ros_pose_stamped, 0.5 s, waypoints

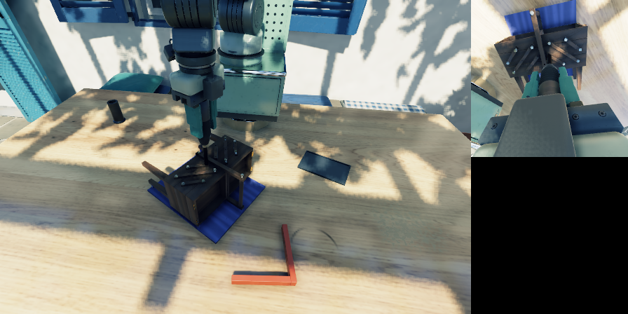R 428 -59 235, 0 1 -100, 87 -49 0, 32. Camera 816 61 502, -74 -9 -66, -14 99 1
pose: {position: {x: 0.4277, y: -0.0587, z: 0.2350}, orientation: {x: -0.862, y: -0.506, z: -0.003, w: 0.001}}
gripper: {position: 0.0323}

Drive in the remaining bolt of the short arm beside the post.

pose: {position: {x: 0.4273, y: -0.0595, z: 0.2300}, orientation: {x: -0.863, y: -0.506, z: 0.002, w: -0.002}}
gripper: {position: 0.0224}
